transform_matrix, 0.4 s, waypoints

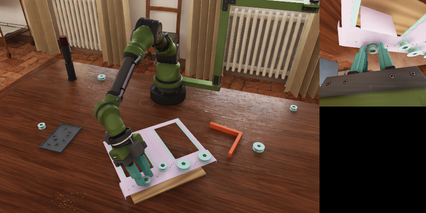R 556 122 849, 13 51 -85, -97 22 -1, 28. Camera 1028 359 1478, -76 -30 -58, -35 93 -1
matrix: -0.184 -0.975 0.127 0.556 -0.830 0.223 0.511 0.122 -0.527 -0.012 -0.850 0.849; gripper: 0.028

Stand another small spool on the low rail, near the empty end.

matrix: -0.184 -0.975 0.127 0.556 -0.830 0.223 0.511 0.122 -0.527 -0.012 -0.850 0.848; gripper: 0.033
